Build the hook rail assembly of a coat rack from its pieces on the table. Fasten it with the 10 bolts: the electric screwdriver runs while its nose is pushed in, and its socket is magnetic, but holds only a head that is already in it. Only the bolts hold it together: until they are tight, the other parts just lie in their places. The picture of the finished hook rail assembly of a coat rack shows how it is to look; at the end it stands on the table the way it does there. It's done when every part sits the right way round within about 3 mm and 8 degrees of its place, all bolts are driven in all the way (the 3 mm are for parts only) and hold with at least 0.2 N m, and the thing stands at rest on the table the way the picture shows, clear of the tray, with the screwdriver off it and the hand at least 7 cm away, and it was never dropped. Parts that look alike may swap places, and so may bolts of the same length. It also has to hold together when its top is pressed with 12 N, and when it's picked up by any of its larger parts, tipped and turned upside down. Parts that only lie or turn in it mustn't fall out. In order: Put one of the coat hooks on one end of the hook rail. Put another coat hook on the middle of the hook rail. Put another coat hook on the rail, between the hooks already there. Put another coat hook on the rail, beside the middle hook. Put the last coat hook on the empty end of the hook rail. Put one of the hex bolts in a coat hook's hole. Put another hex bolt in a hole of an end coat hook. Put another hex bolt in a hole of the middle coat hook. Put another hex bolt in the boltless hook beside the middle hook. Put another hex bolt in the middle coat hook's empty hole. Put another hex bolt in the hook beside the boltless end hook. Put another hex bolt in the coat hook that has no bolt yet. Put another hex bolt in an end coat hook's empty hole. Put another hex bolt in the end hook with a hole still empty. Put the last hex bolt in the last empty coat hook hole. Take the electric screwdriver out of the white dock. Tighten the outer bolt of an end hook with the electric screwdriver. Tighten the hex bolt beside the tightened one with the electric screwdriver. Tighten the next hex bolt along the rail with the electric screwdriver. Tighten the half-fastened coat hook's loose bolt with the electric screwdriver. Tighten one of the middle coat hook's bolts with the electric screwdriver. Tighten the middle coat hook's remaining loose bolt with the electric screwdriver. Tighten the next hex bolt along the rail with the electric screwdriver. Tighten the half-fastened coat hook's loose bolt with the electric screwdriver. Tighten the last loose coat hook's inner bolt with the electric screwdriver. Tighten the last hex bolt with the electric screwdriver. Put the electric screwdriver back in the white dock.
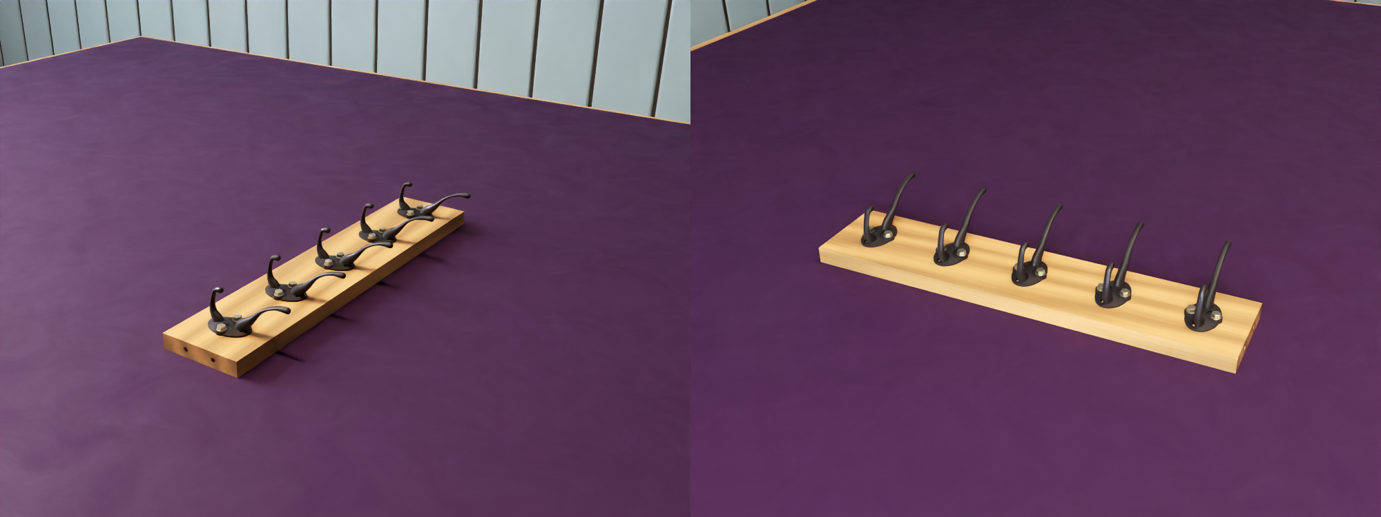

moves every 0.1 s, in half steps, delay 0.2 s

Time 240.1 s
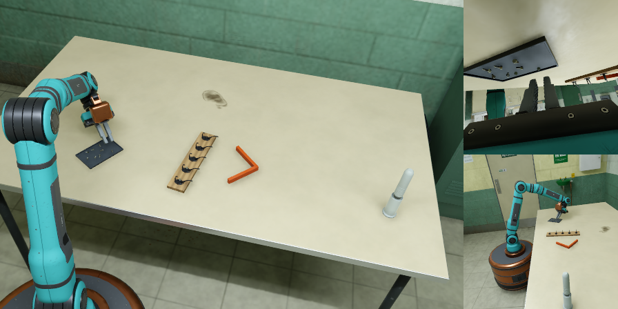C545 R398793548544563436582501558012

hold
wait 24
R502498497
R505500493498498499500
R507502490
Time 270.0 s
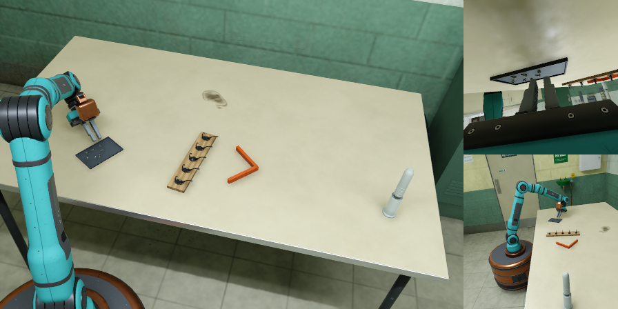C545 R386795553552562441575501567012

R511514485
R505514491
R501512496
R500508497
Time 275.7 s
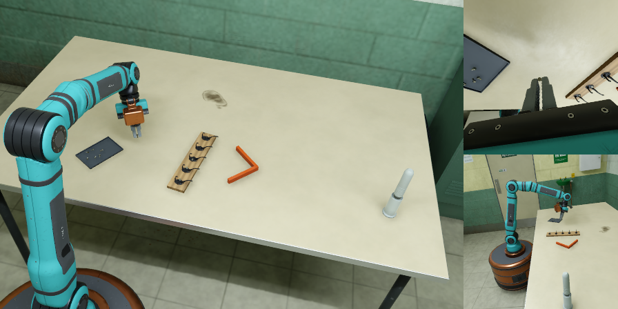C545 R427785550513593465596496526006

R621500493554542503500
R623498494554542502500
R628498494552542499500
R632500492550542497500
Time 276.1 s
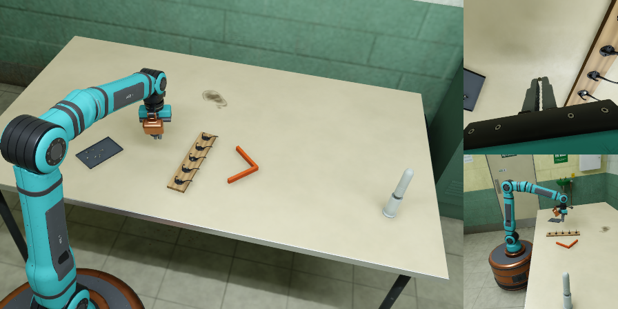C545 R446785549503600492600497503006

R630502493544540495500
R622504494540536495500
R605506494531530494500
R585510495523524494500
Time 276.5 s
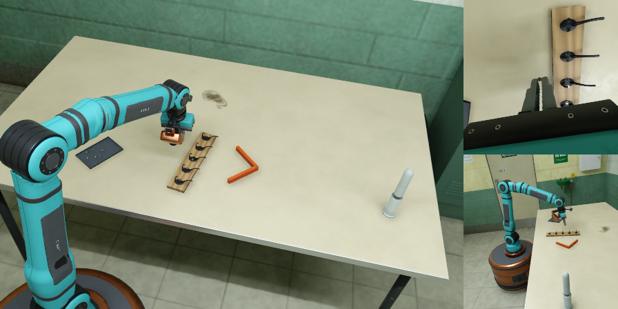C545 R467785549505598517598499479006

R557516496513516496500
R531522498508508498500
R513528500
R503530501
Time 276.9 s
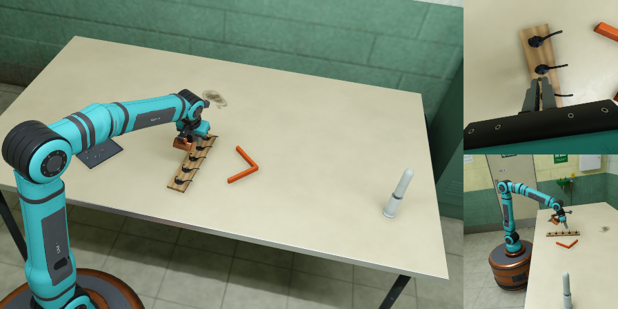C545 R480787548510595528594500467006

R500532500
R498530501
R500520500
R499510498
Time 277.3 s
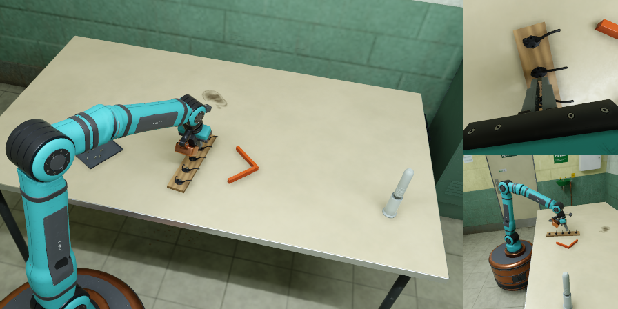C545 R481792548510595529594500466006

hold
hold
hold
hold
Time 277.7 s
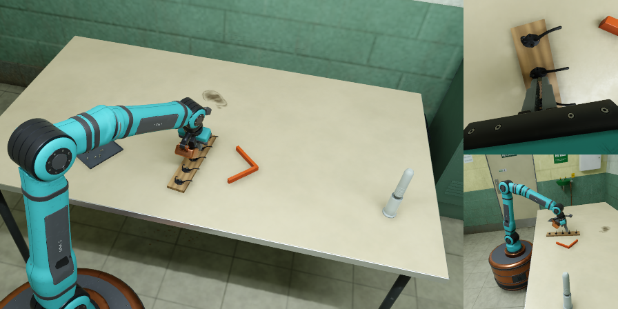C545 R481794548511595529594500466006

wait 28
R498502501
R498506501
R498510501
R498508501
R498508501
hold
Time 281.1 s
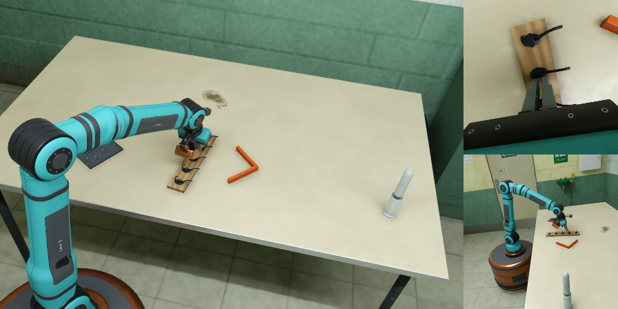C545 R481796548511595529594500466006

R497504499
R499502498
R499502498
R499502498
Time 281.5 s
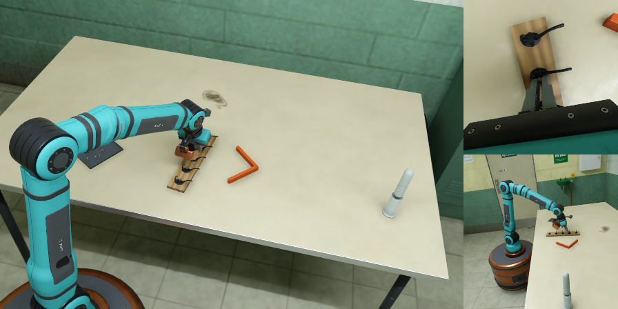C545 R481797549511595529594500466006

R499502498
R497502499
hold
hold
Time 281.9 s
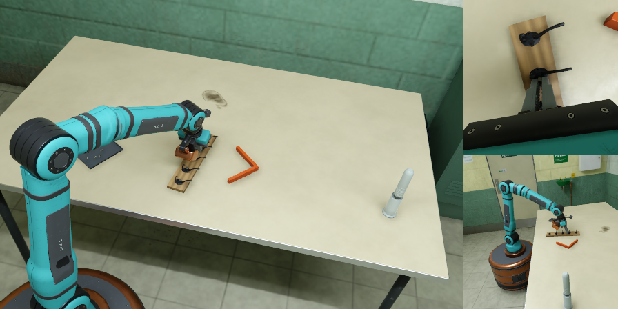C545 R481797548511595529594500466006

R499502498
hold
hold
R499502498
